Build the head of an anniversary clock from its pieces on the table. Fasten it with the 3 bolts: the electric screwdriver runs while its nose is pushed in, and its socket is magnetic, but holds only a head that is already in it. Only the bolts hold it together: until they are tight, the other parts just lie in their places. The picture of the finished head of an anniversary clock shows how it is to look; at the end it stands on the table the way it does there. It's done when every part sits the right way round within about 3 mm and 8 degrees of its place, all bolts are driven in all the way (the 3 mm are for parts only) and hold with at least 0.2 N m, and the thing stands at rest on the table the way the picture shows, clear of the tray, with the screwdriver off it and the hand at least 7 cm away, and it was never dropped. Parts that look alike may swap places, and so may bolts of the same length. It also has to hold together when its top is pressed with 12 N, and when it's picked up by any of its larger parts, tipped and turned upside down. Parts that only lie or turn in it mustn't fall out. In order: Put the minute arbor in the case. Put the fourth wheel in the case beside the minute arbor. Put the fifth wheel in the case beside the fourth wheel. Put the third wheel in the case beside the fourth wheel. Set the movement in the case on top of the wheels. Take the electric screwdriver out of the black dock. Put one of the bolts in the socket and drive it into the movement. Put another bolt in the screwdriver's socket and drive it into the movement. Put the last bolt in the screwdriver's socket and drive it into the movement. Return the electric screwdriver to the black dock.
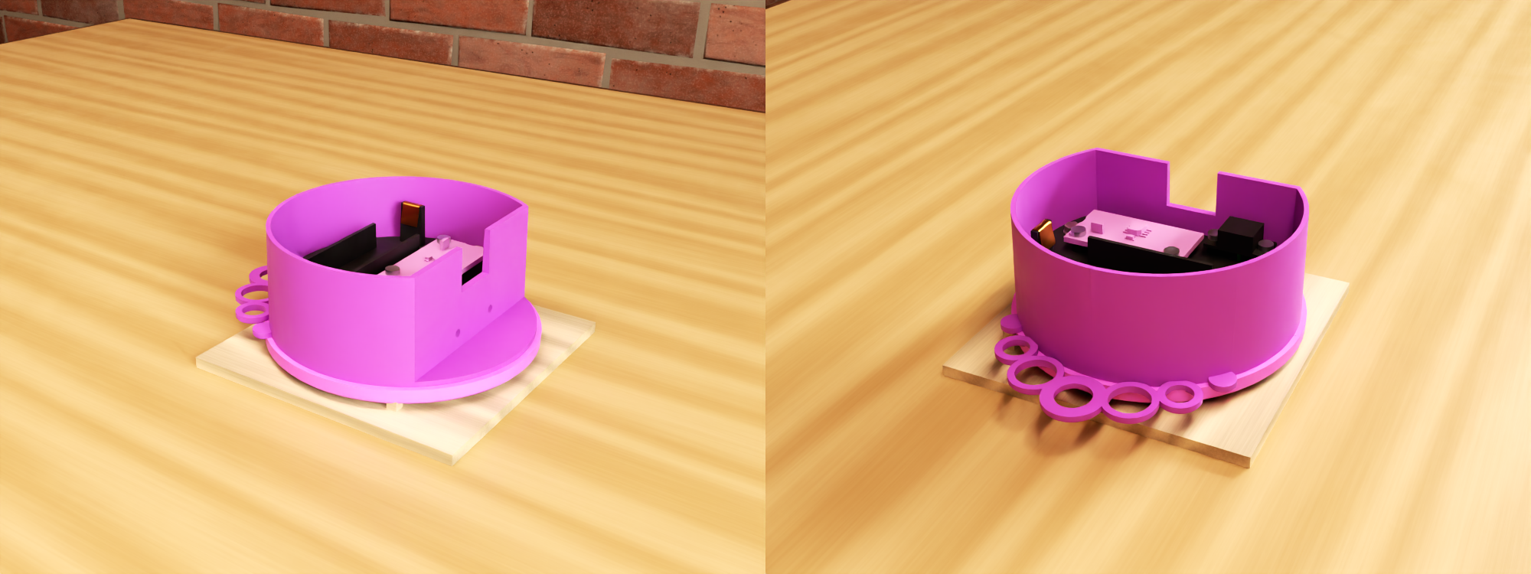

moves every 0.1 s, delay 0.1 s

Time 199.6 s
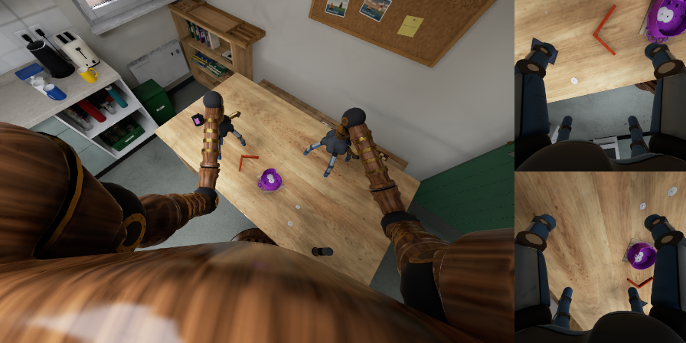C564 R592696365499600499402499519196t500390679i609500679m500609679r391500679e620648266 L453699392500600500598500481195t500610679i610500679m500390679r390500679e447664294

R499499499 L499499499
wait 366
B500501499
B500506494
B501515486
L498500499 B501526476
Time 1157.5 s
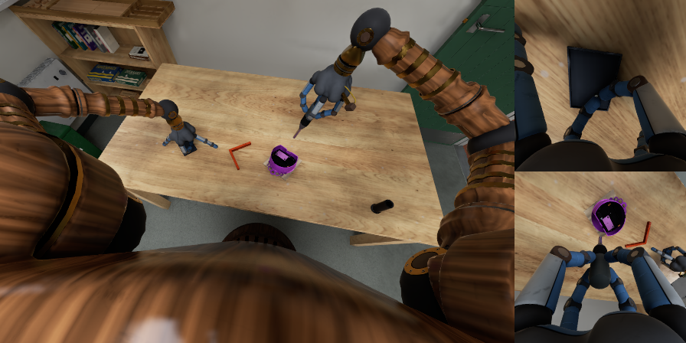C565 R553624372479598504413480546030t500475678i524499677m500524678r475500678e644581304 L405704385500600500506500600001t500510662i646500658m500490662r354500658e354567323

Lt500496501m500504501
Lt500500499i499500501m500502499r501500501
Lt500499497i495500504m500504496r505500504
Li493500506r507500506
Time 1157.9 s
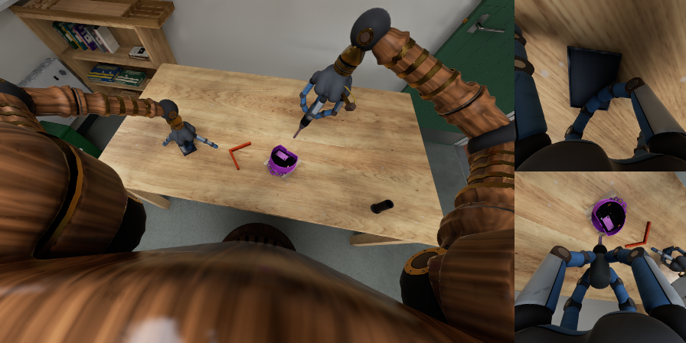C565 R553624373479598504413480546030t500475678i524499677m500524678r475500678e644581304 L405704385500600500506500600000t500509662i644500659m500492662r356500659e354567323

Lt500497499i492500506m500504498r508500506
Li492500506r508500506
Li492500506r508500506
Li492500505m500504497r508500505
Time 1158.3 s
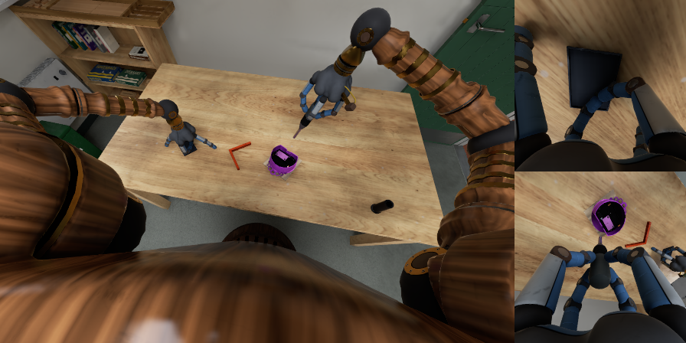C565 R553624372479598504413480546030t500475678i524499677m500524678r475500678e644581304 L405704385500600500506500600000t500508662i635500666m500492662r365500666e354567323

Li492500505r508500505
L500498499i492500505m500503498r508500505
L500496499t500498499i492500505r508500505
L501492499i495500503r505500503
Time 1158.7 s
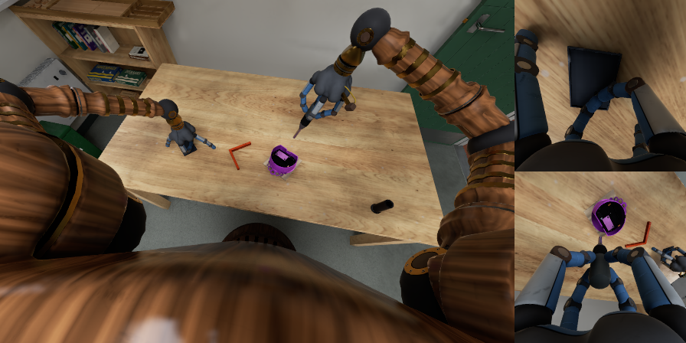C565 R553624372479598504413480546030t500475678i524499677m500524678r475500678e644581304 L405703385500600500506500600000t500508663i630500670m500492662r370500670e353566323

L501488499t500499499i499500500m500502498r501500500
L501485499i503500498r497500498
L501483499i505500497r495500497e501489502
L501487499m500502499
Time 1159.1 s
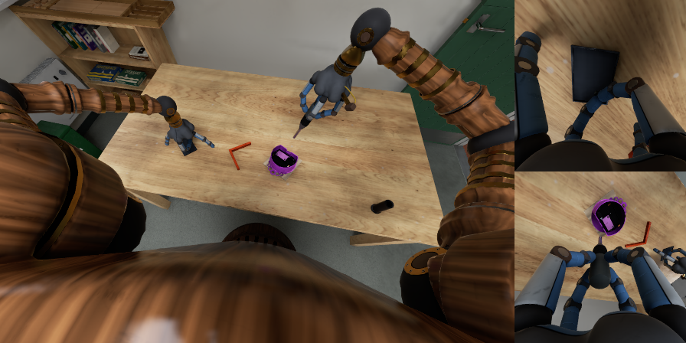C565 R553624372479598504413480546030t500475678i524499677m500524678r475500678e644581304 L406699385500600500506500600000t500508662i629500670m500492662r371500670e353564322

Li503500498r497500498
Li503500498r497500498
Rt501520489
Rt501520489 Li502500499
Lr499500499
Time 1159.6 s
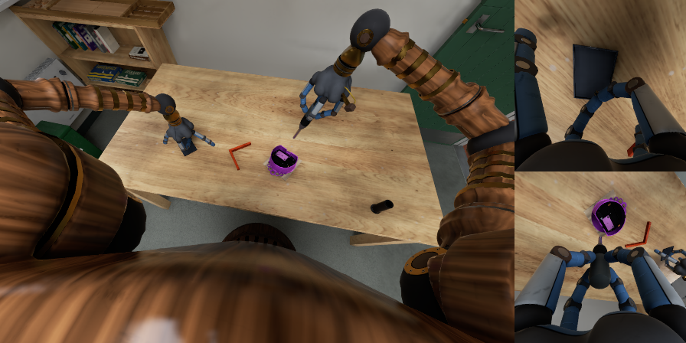C565 R553625372479598504413480546030t500475678i524499677m500524678r475500678e644582304 L406697385500600500506500600000t500508662i634500667m500492663r366500667e353561322

hold
hold
L500499499r499500500
Li501500499
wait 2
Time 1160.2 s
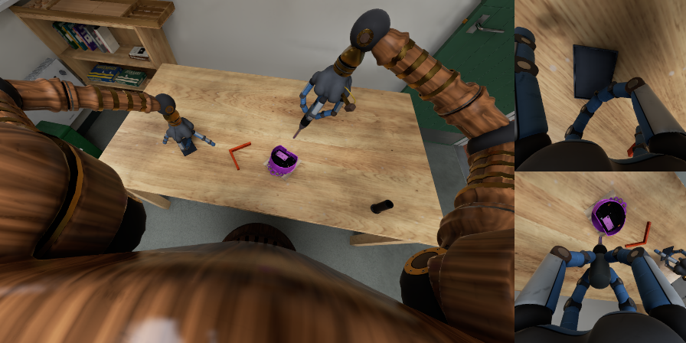C565 R553625372479598504413480546030t500475678i524499677m500524678r475500678e644582304 L405697385500600500505500600000t500508662i636500666m500492663r365500666e353562322

hold
Lr500500499
hold
Rt501520488
Rt501520488 Lr499500500
Rt501520489
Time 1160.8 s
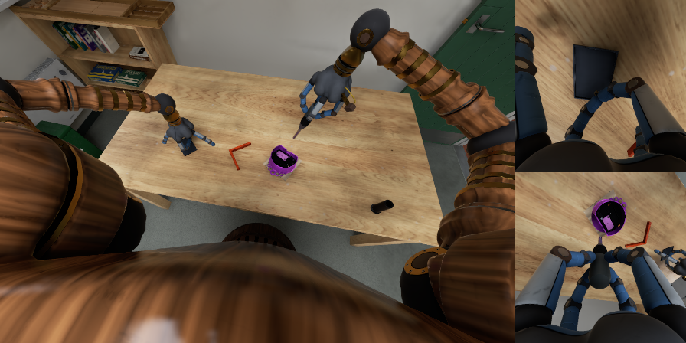C565 R553625372479598504413480546030t500475677i524499677m500524678r475500678e644582304 L405697385500600500506500600000t500508662i636500666m500492663r364500665e353562322

Rt501520489
Rt501520489m498473484
Rt501520489
Rt501520489 Lr500500499
Rt501520489
Rt501520489 Lr500500499
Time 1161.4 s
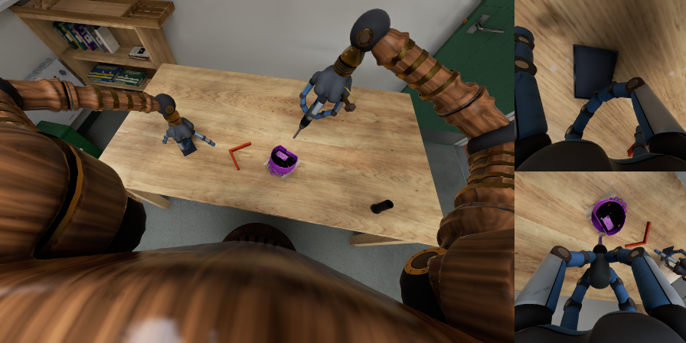C565 R553625372479598504413480546030t500475678i524499677m500524678r475500678e644582304 L405697385500600500506500600000t500508662i636500666m500492663r365500666e353562322

Rt501520489
Rt501520489
Rt501520489
Rt501520489
Rt501520489
Rt501520489 Lr500500501
Rt501520489
Rt501520489
Rt501520489
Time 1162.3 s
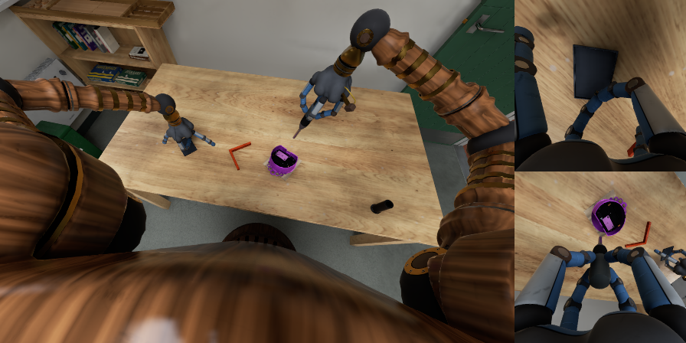C565 R553625372479598504413480546030t500475678i524499677m500524678r475500678e644582304 L405697385500600500506500600000t500508662i636500666m500492663r364500666e353562322

Rt501520489
Rt501520489
Rt501520489
Rt501520489
Rt501520489
Rt501520489
Rt501520489
Rt501520489
Rt501520489
Rt501520489
Rt501520489
Rt501520489
Rt501520489
Rt501520489
Rt501520489
Rt501520489
Rt501520489
Rt501520489
Rt501520489
Rt501520489
Rt501520489i473498484
Rt501520489
Rt501520489
Rt501520489
Rt501520489 L501497499
Rt501520489 L502495499500499500500
Rt501520489 L505493499499496499500
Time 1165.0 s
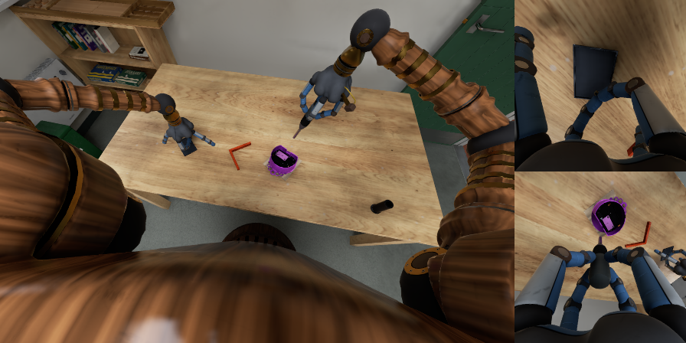C565 R553625372479598504413480546030t500474678i524499677m500524678r475500678e644582304 L406696385500600500505500600000t500508662i636500666m500492663r365500666e353561322

Rt501520489 L510491499499492498500
Rt501520489r529498482 L517490500499487497500
Rt501520489 L524488501498482495500
Rt501520489 L531488501497477494500e505505506
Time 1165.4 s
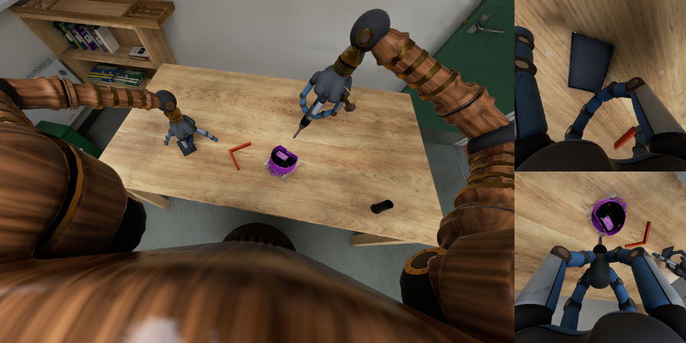C565 R553625372479598504413480546030t500474678i524499677m500524678r475500678e644582304 L413692385505600498486503599000t500508662i636500666m500492663r365500666e353562322

Rt501520489m498474485e499503502 L536489502496472493500
Rt501520489 L538491502495470492500e507510509
Rt501520489 L539493501494470492500
Rt501520489 L539490502494471493500
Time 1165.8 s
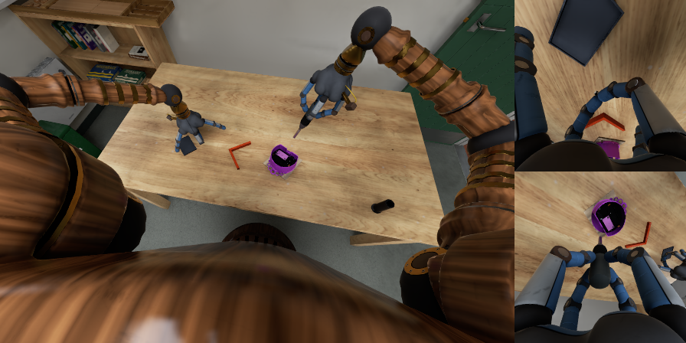C565 R553623372479598504413480546030t500474678i524499677m500524678r475500678e644581304 L429687387517598496446513583000t500508662i636500666m500492663r365500666e355563325

Rt501520489 L540491501492471493500
Rt501520489 L540492501491471493500e510512510
Rt501520489 L539491502491471493500
Rt501520489 L539491501490471493500e511511510
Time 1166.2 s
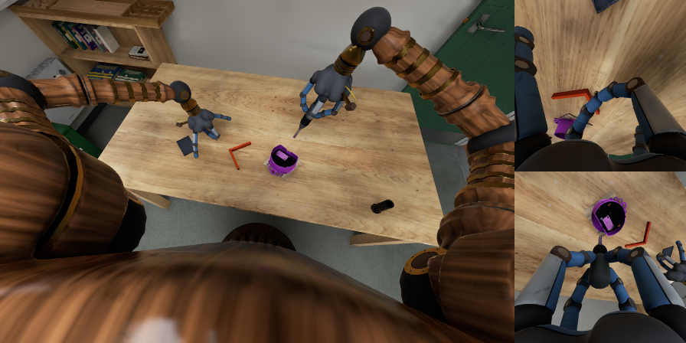C565 R553625372479598504413480545030t500474678i524499677m500524678r475500678e644582304 L447685388529595493418529549000t500508662i636500666m500492663r365500666e358569328

Rt501520489 L539491500488471493500
Rt501520489 L539491501488472493500e512510512
Rt501520489 L539492501487472494500
Rt501520489 L539491502486473494500
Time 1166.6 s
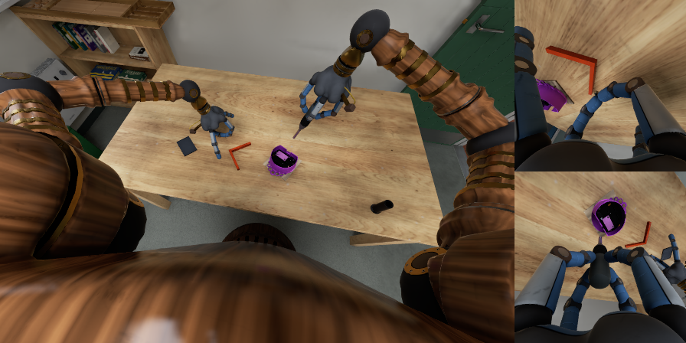C565 R553624372479598504413480546030t500474678i524499677m500524678r475500678e644582304 L464681388541591491409542503000t500508662i636500666m500492663r365500666e363572333

Rt501520489 L539490502485473493500e514511512
R502499499500500502500t501520489 L539491501484473494500
R504499500501500504500t501520489 L539492501484474494500
R509501502502500509500t501520489 L539492501483475494500e517511512
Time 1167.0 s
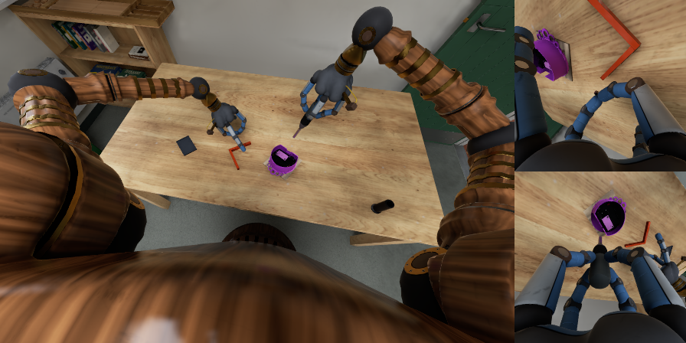C565 R554624373477597504414477545030t500474678i524499677m500524678r475500678e645583302 L481677389553584489421544457000t500508662i636500666m500492663r365500666e369575338

R515503504503500514500t501520489 L539491502482475494500
R521505507504500520500t501520489i473499484 L540490502481475495500
R526507510504500525500t501520489 L539492502480476495500e519511513
R527508511505500527500t501520489 L539492502480477495500
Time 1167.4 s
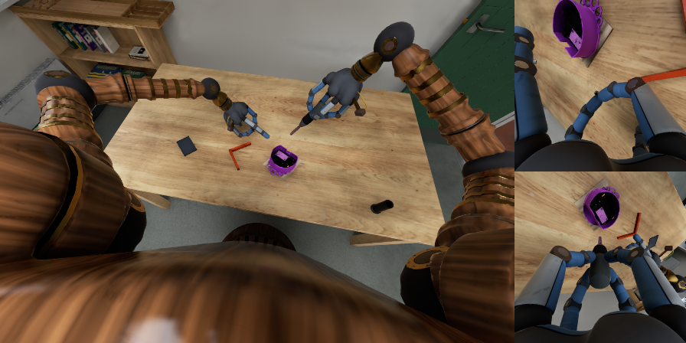C565 R561626376451587508424452544030t500474678i524499677m500524678r475499678e649600288 L499673391563577487448530420000t500508662i636500666m500492663r365500666e376578343

R525509511505500527500t501520489r529499482e494550464 L537492501480478495500
R518510509505500524500t501520489 L533493501482481495500
R510510507504501519500t501520489 L527494501485485496500
R501510506503501513500t501520489 L519496501488489497500
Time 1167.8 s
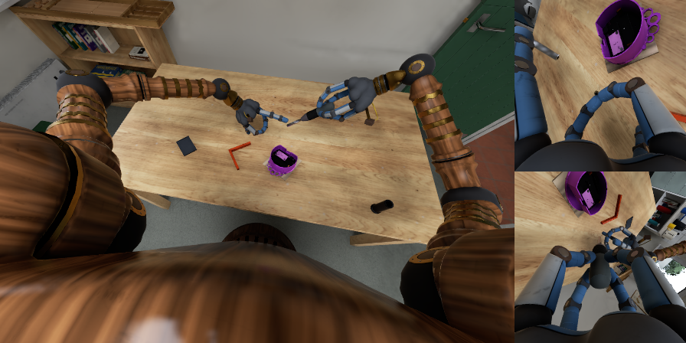C565 R568630381424563514446426540030t500474678i524499677m500524678r475499678e645619275 L513671392571569486475507404000t500508662i636500666m500492663r365500666e383581348

R493510505501500507500t501520489 L512496500492493498500e509503505
R487510503t501520489 L506497499496496499500
R485509501500500501500t501520489e494504504 L502498499
R486507500t501520489
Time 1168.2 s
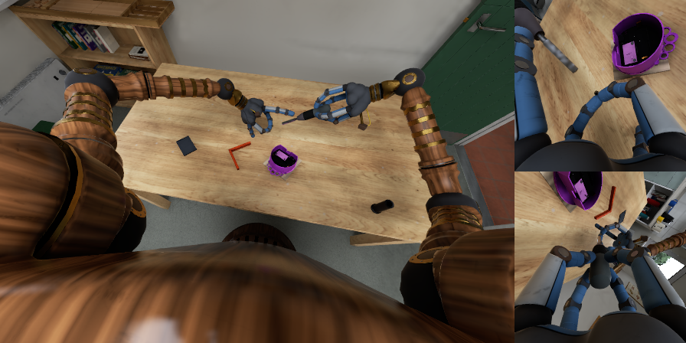C565 R563635383420558514451422539030t500474678i524499677m500524678r475499678e641624275 L517670392573567486482499402000t500508662i636500666m500492663r365500666e385581349

R488506500t501520489 L499499499501500499500
R491504500t501520489
R494502500t501520489
Rt501520489
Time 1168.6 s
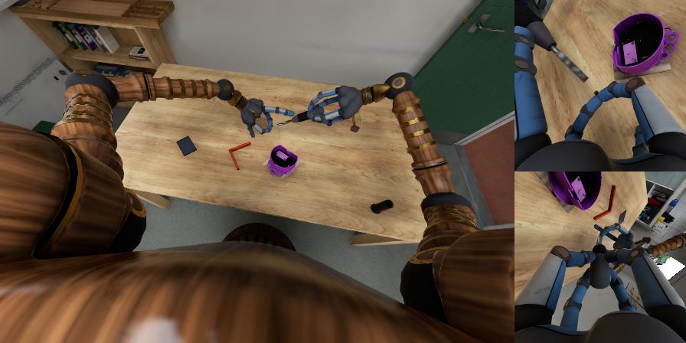C565 R560638384420558514451422539030t500474678i524499677m500524678r475499678e640625276 L517670392574566486482500402000t500508662i636500666m500492663r365500666e385582349

R499499499t501520489
Rt501520489
Rt501520489
Rt501520489
Rt501520489
Rt501520489
Rt501520489
Rt501520489
Rt501520489
Rt501520489
Rt501520489
Rt501520489
Rt501520489
Rt501520489
Rt501520489
Rt501520489
Rt501520489
Rt501520489m499474485
Rt501520489
Rt501520489
Rt501520488
Rt501520488
